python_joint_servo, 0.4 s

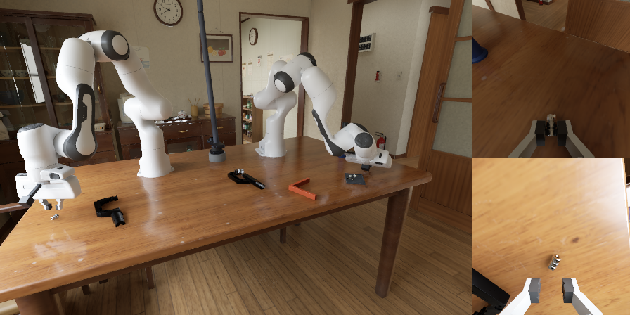R joints -46 23 -3 137 4 19 -29, 377 -736 811, 0 0 -100, -41 -91 0, 26. L joints 26 52 -45 120 -23 39 -51, 513 640 784, -39 68 -62, 87 50 0, 13. Camera 1354 -440 1218, -88 37 -30, 39 92 -3
right.servo_j([-0.800, 0.407, -0.061, 2.396, 0.075, 0.338, -0.505])
right.gripper.move(0.026)
left.servo_j([0.451, 0.916, -0.781, 2.094, -0.404, 0.685, -0.890])
left.gripper.move(0.013)

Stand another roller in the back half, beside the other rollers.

left.servo_j([0.529, 0.708, -0.788, 2.302, -0.454, 0.536, -0.917])
left.gripper.move(0.000)
